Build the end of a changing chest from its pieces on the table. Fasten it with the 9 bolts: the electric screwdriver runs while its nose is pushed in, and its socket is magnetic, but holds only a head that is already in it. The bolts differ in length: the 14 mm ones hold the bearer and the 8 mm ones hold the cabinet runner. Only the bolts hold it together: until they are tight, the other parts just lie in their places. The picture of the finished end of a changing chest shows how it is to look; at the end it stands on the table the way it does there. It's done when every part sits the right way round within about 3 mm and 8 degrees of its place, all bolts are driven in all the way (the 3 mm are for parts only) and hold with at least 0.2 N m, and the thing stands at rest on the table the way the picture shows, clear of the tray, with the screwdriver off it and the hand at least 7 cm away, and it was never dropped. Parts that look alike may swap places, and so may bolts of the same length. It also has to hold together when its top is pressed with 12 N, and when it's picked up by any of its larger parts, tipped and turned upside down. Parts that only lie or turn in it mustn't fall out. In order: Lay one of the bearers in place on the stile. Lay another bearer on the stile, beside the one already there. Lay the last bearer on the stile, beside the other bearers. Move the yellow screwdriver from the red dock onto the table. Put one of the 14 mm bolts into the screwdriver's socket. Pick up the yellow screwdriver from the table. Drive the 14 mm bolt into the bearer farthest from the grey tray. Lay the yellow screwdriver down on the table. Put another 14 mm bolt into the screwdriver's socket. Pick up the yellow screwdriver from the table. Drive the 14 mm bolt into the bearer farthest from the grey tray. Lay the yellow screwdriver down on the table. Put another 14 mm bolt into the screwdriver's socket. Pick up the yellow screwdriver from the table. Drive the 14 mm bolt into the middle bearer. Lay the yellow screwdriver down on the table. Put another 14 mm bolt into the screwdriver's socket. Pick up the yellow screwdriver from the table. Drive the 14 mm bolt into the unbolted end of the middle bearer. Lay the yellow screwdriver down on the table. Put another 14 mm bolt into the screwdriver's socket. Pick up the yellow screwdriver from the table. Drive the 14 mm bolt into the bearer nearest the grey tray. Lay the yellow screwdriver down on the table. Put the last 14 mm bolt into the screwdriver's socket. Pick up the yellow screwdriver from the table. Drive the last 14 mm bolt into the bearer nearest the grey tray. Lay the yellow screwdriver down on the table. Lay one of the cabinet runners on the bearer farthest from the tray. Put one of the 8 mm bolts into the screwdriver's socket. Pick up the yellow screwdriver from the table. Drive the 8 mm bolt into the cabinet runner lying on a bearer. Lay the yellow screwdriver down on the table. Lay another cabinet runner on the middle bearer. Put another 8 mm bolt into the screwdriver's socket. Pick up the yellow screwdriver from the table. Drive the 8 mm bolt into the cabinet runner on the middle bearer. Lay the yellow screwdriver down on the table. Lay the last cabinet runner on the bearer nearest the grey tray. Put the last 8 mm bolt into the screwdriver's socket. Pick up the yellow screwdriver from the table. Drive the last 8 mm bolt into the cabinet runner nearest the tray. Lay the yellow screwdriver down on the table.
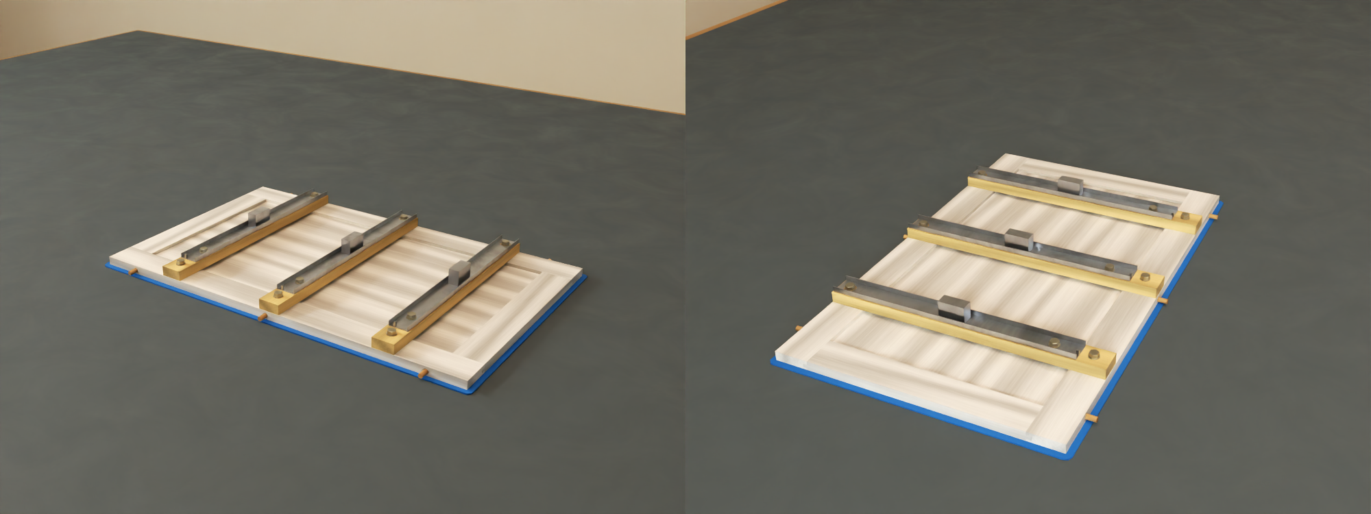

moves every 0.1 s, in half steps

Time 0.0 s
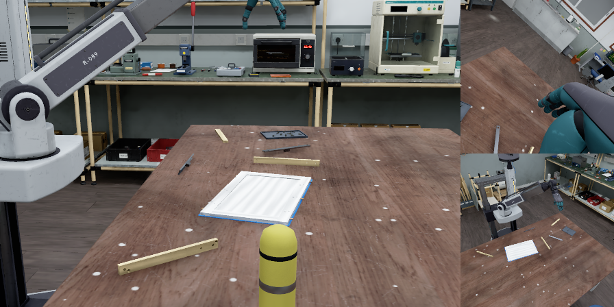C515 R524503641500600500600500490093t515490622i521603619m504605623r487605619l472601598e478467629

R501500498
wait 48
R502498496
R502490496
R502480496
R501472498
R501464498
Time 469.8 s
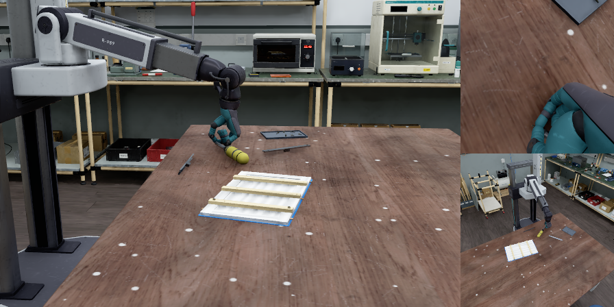C515 R484596642433574491568565533000t518543603i520554602m507532573r492529565l483531558e477535641

Ri500498499
hold
hold
hold
hold
R501500498t500505497i501496498m500500499
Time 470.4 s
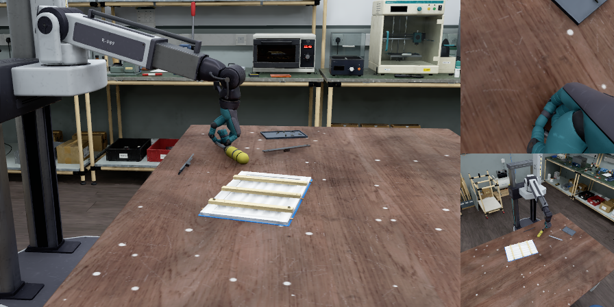C515 R484596642433574491568565533000t518543603i520554602m507532572r492529565l483531558e477535641

R502500496502500501500m500500498l501500500
R502500496r500500498
R502500496t500505496
R502500496m500500499
hold
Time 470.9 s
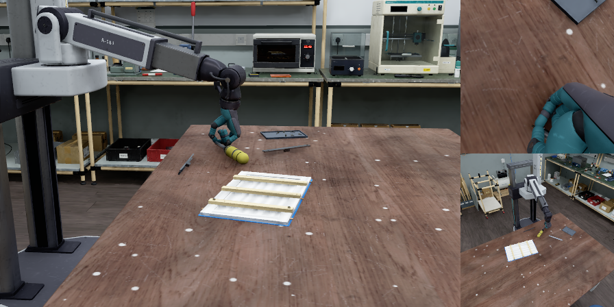C515 R484596641433574492568565534000t518543603i520554603m507532570r492529565l483531557e477535640

R502498496
hold
R502498496504500493500
R499500497505500485500t501505497
R499502497507500481500i501495496r499500498
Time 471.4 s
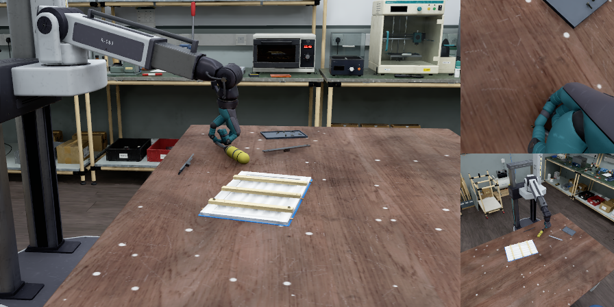C515 R485596641437577493571561535000t517544602i520555603m507532570r492529565l483531557e475535639

R501502498509500482500t501504498
R503502499509500482500
R501500498508500479500
R499498497508500479500
R498498499508500479500
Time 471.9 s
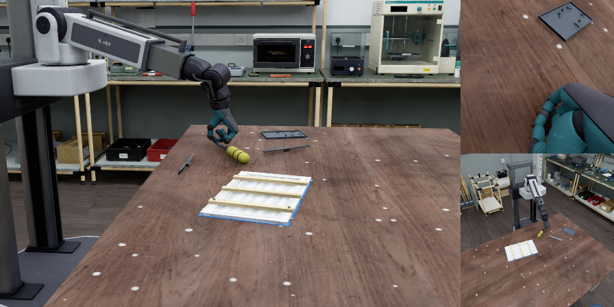C515 R485596641454589500581543539000t518544602i521554603m507532570r492529565l483531557e466534636

R498500499509500482500
R499500497509500482500
R499502497508500479500
R501502498508500479500
R501502498509502482500t501504498
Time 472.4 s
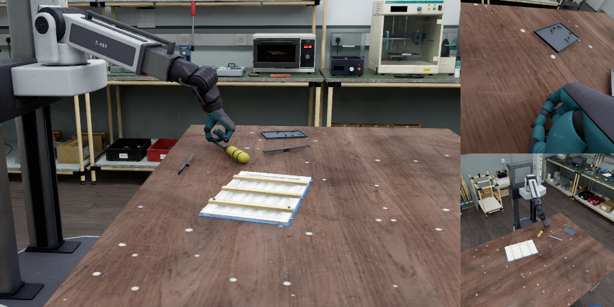C515 R485597641470595507587524542000t518544602i521554603m507532570r492529565l483531557e457536633

R503500499509502482500
R501498498508500479500
R498498499508500479500
R496500498510500480500
R497502496509500482500
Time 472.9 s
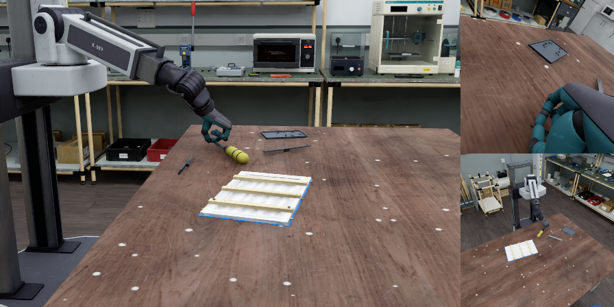C515 R485597641488598515590505543000t518544602i521554603m507532570r492529565l483531557e449538630

R501504498507500481500
R501504498508500479500i500494496
R503502499510500480500
R503500499509500482500
R501500498509500482500
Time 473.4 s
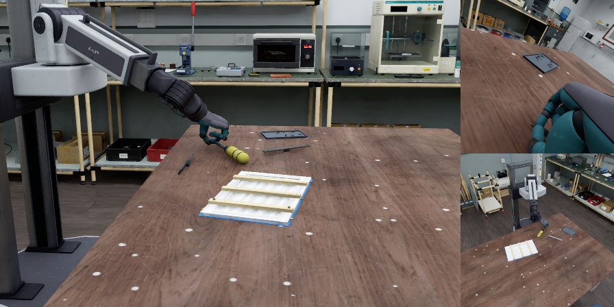C515 R486597641505597522589486543000t518543603i519554603m507532570r492529565l483531557e442543627

R499500497508500479500
R499500497508500479500
R497502496509500482500
R499502497509500482500
R501504498510500480500
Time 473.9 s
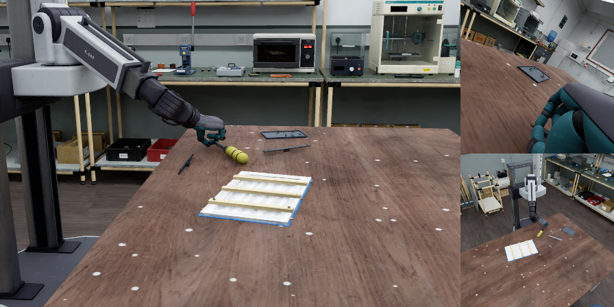C515 R486597641522593530585466541000t518543603i519554603m507532570r492529565l483531557e436549625

R503502499508500479500
R503500499507500481500
R501500498509500482500
R501500498509500482500
R501502498506500488500
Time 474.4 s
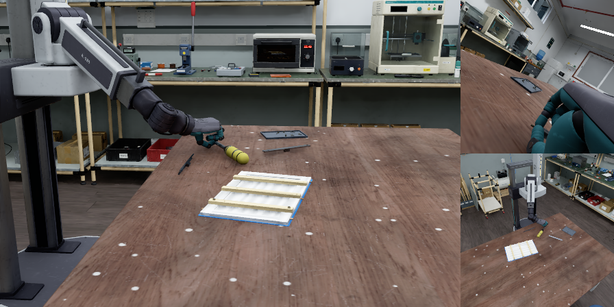C515 R487597641537586536578450538000t518543603i519554603m507532570r492529565l483531557e432556623

R501502498
hold
hold
R503500499
Rt500504498
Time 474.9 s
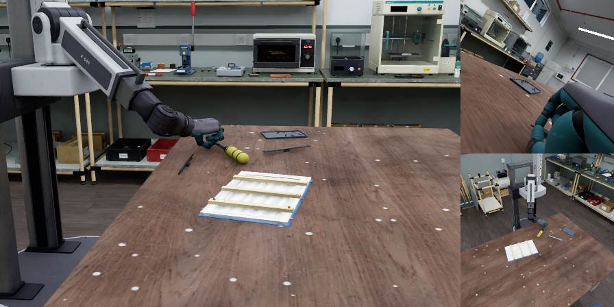C515 R487597641539584537577448538000t518543603i519554603m507532570r492529565l483531557e431557622

hold
hold
hold
Ri501495496
R501500503t500503499i501496497
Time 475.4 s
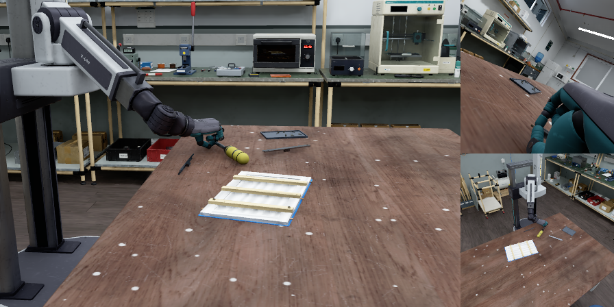C515 R487597641539584537577448538000t518543603i520554603m507532570r492529565l483531557e432557622

R498500508t500502499i501497497l500500501
R497500510t500501499i501498498m500500502r500500499
R497502510t499500500i500500499m500501505r500500502l501500504
R497502510i499501501m500501507r500500504l501500506
R496500512m500501507r500501505l501501507
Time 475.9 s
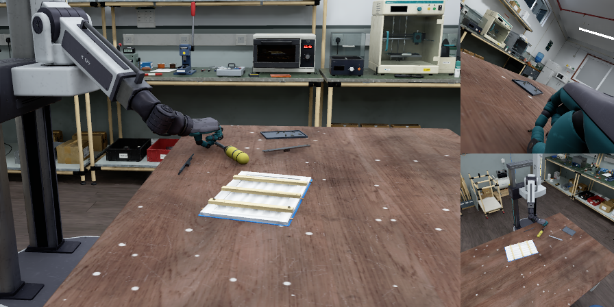C515 R486597644539584537577448538000t517543603i520553602m507533575r492529568l483530560e430557624

R502500496i500500501l500501505
Rt500500499m499501503r500501502l500501504
Rm499501502
R503500499
hold
Rm500500501
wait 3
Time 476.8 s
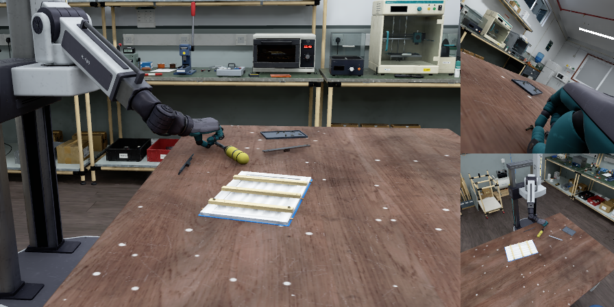C515 R486597643539584537577448538000t517542603i520554602m506534580r492530572l483531564e431557624

R502496501t500499501i499502501m500501501r499500501l500500502
R501488503t500494502i499506502m500501503r499500503
R502476501t500491503i498508502r499501503l500501502
R506470501499500502500t500496501i500502501m500501503r500501503l500501502
R515474497496500503500t500497499i500502500m500501503r500501503l500501502
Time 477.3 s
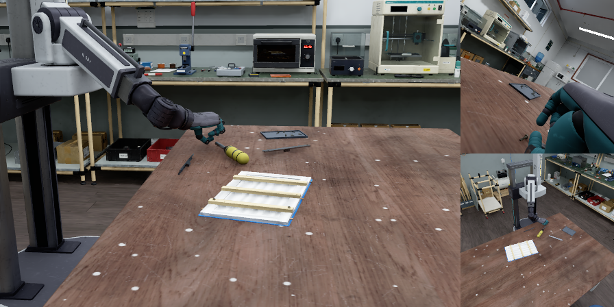C515 R487592643538585536577449538000t517536605i519559604m506535584r491531576l482532567e431553625

R524482492495502504500t500496499i499504500m500501503l500501502
R533488488495502506500t500492501i498508501l500500504
R537494485494502508500t500490500i499510501l500500503
R538494483492502507500t499490502i498511501l500500501
R537494485492502507500t500491502i499509500l500500501
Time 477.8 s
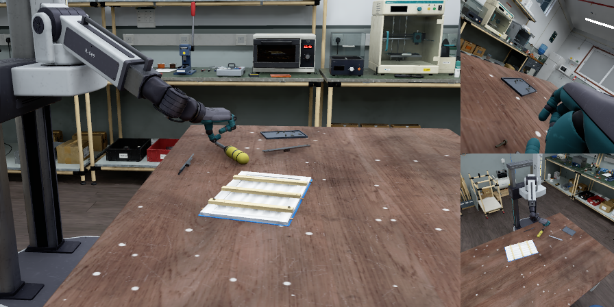C515 R495589640533589531581457540014t517525605i517571605m506536586r491532578l482532570e439547623

R535494484492502507500t499495501
R532494485493502510500
R530494486491504509500
R528494485491504509500t500499499
R523494485490502511500
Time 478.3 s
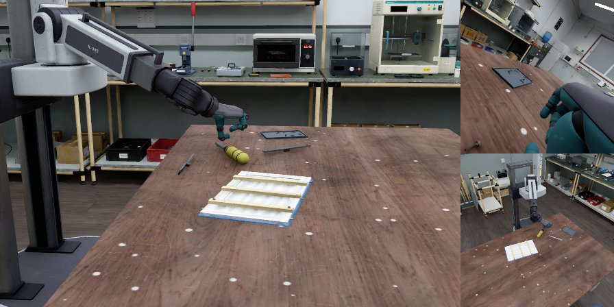C515 R502588636527593524585466540019t516521605i517575605m506536586r491532578l482532570e448542622

R519492485490502511500
R513492488489504512500
R505490491488504514500
R492490494486504515500
R482490495486504515500
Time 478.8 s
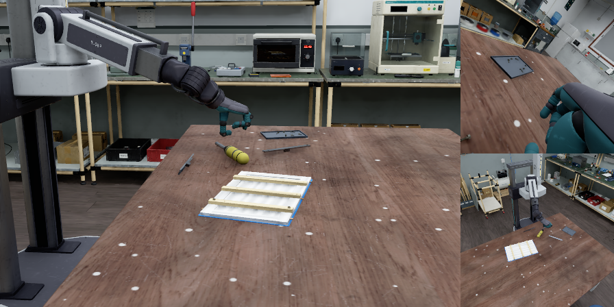C515 R504586632515598513589481541020t517521605i517575605m506536586r491532578l482532571e453535624

R471490499488502514500
R465492502488502514500
R464492504488502514500
R463494506491502513500
R470496505493502510500
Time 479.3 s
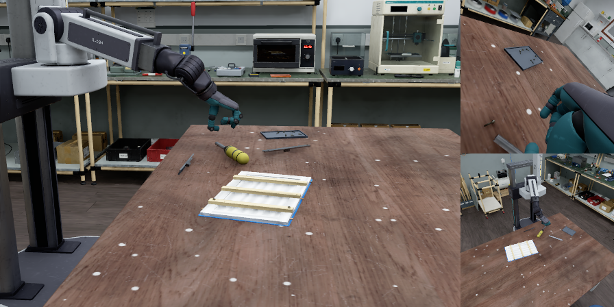C515 R493583633502600502592497540020t517521605i517575605m506536586r491532578l482532571e448528629

R480496503494502508500
R491498500
hold
hold
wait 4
Rt501497504i500504506m499503506r500500501
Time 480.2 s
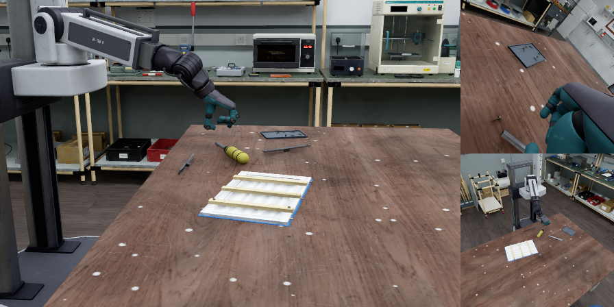C515 R491583633500600500592500539020t517521605i517575605m506536586r491532578l482532571e446527631

Rt503489511i499514512m498516522r499505517l500501507
Rt500479516i502523514m498536534r496525537l497513524
Rt497474513i503521509m498554530r496558541l492544534
Rt498481506i505512503m499547516r496562526l489560523
Rt500489501i503507499m500531504r500546507l493556505
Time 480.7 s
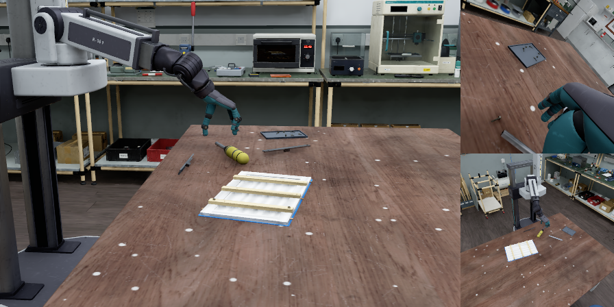C515 R491583633500600500592500539088t516493622i520600620m504591624r487588623l473579605e446527631

Rt501495500m500519500r501525497l498530495
Rl500514494
Rr500506498
R501500498t498502500i500498501m500497500r500500499l500499501
R505500491t498506500i500494502m500492500r500495500l500494503
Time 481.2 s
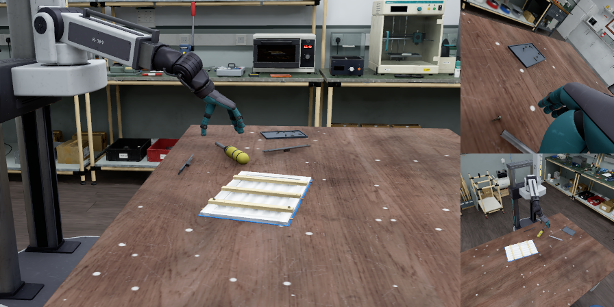C515 R491583633500600500592500539093t516491622i521603619m504603624r488604620l472600599e446527631

R509500482t498510500i500492503m500489500r500491500l500493504
R514500469t499511500i500490503m500490500r500489500l500494503
R519500458t500510499i500490502m500490499r500489500l500494503
R523502451t500510500i500489502m500490500r500490500l501492503
R524502449t500509500i500493501m500500499r500495500l501496501
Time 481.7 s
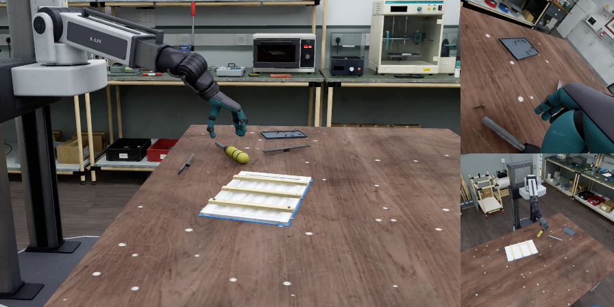C515 R495583623500600500592500539066t515506622i521587623m504587623r488588620l472588605e451527623

R522500448t500504500i500498500m500499499r500495500l500496501
R521500450t500507500i500498501m500499500r500496500l500497501
R520500452t500509499i500496500m500496500
R519500458t500509499i500495500m500496500
R514500469t501507499i500495500m500496500
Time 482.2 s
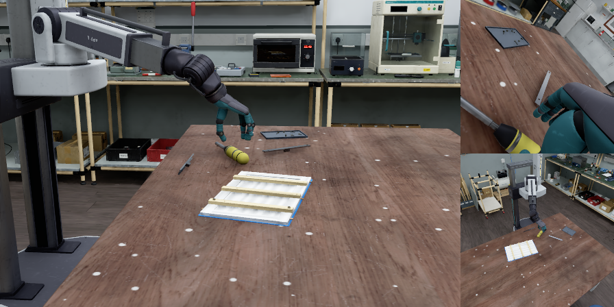C515 R501583611500600500592500539051t515517621i521582623m504585623r488584620l472585606e457528611

R508500479t500505500i500496500m500495500
R505500491t500504500i500496500
Rt499492501i500503500m500501500
Rm500502500
hold
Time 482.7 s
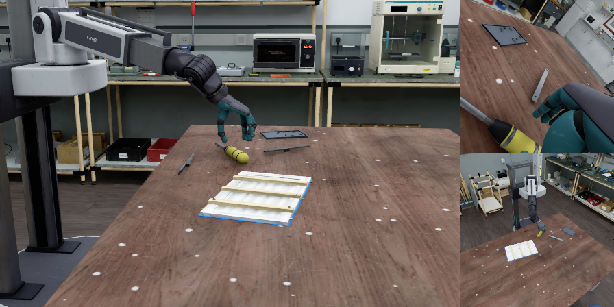C515 R501583609500600500592500539054t515514622i521582623m504583623r488584620l472585606e458528609

Rt500497500
hold
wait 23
R501508498
R501518498
R504530497501500498500
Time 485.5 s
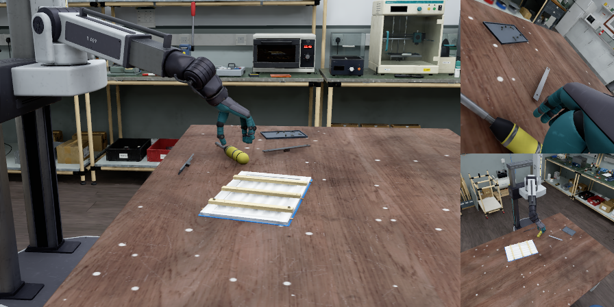C515 R501585609500600500592500539056t515512622i521583623m504583623r488584620l472585606e458529609

R504536497
R501538498
R501534498500498500500
R502524501
R502514501
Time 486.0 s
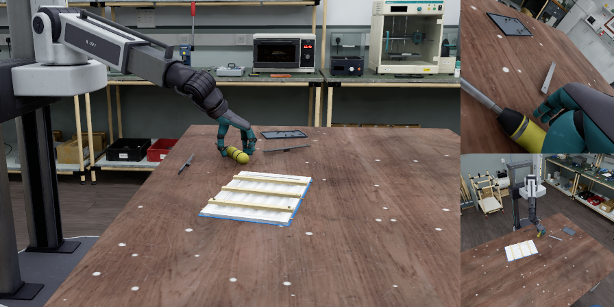C515 R501594608501600500592499540056t515512622i521583623m504583623r488584620l472585606e458537608

R502506501
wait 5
Rt500503500i500501500m500498500r500498500l500498501
Rt500505500i500499500m500495500r500496500l500495501
hold
Rm500495500r500495500l500496501
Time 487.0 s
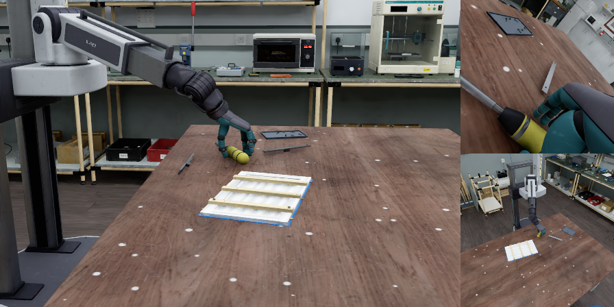C515 R502594608501600500592499540049t515516622i521582623m504578623r488580620l472580607e458537608

Rm500495500r500495500
Rt500501500i500499500m500495500r500494500l500497501
Rt500501500m500495500r500494500l500496501
Rt500502500m500495500r500494500l500495501
Rt500503500m500495500r500494500l500494500
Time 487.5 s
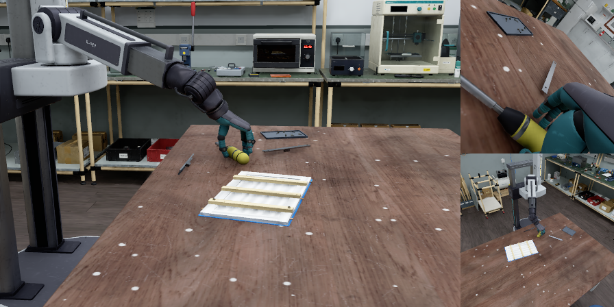C515 R502594609501600500592499540043t515518622i521581623m504571623r488571620l472575608e458537608

Rt500504500m500495500r500494500
Rt500505500i500504500m500495500r500494500l500496500
Rt500500499m500495500r500494500l500494500
Ri500504500m500495500r500493500l500494500
Rt500505499i500501500m500500499r500506499l501504500
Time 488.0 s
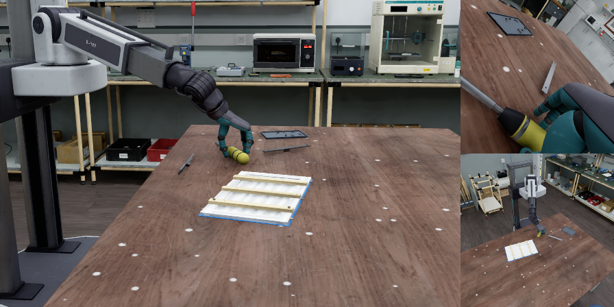C515 R502594609501600500592499540042t515519622i521585623m504565623r488565621l472566608e458537608

Rt501511498i500497500m500500499
Rt501513498i500496500m500500499
Rt501510498m500497499
Rt500507499m500495499r500499500
Rr500499500
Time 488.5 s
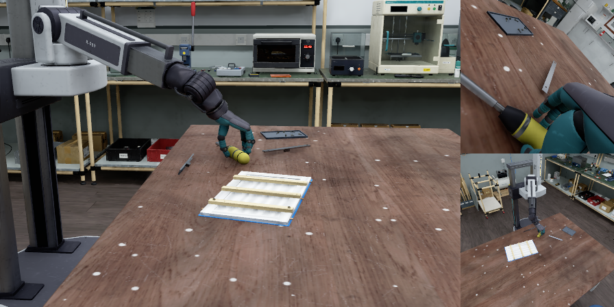C515 R501594608500600500592499540037t515523621i521581623m504568623r488571619l473573608e458537608

hold
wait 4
Rt500505499m500497499
Rt500501500m500499500
Rt500499500m500501500r500501500
Ri500501500l500501500
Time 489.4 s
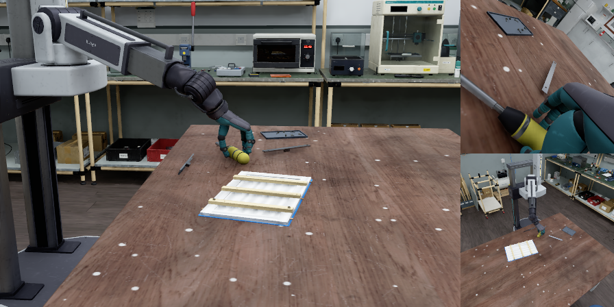C515 R501594609501600500592499540039t515521622i521581623m503568623r488571619l473573608e458537608

Rt500499500i500502500m500502500r500502500l500502500
Ri500503500m500502500r500502500l500502500
Rt500496500i500505500m500505500r500505500l500504499
Rt500491500i500508499m500509500r500510500l500509498
Rt500491500m500512500r500510500
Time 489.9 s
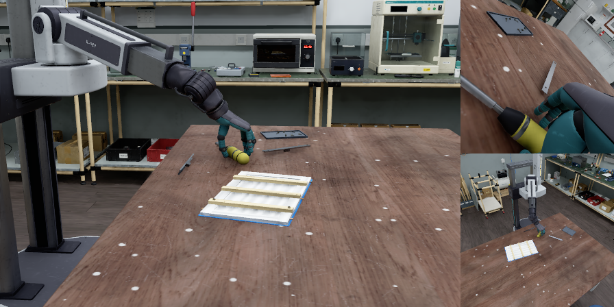C515 R502594609501600500592499540052t515515622i521588623m503575623r488579619l473580607e458537608

Rt500495500m500510499l500507499
hold
Ri500499500m501502500
Rt500502500i500497500m501498500r500497500l500498501
Rt500503500i500494500
Ri500492500
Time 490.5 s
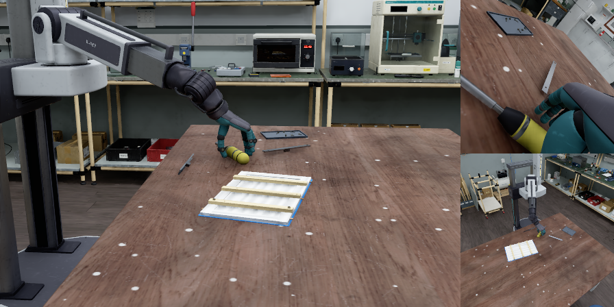C515 R502594608501600500592499540057t515513622i521588623m504581623r488581619l473583606e458537608

Rt500501500i500496500m499500500
Rt501503500i500496501m500498500
Rt501508499i500496501m500497500
Rt501508499i500495501
Ri500496500m500498500
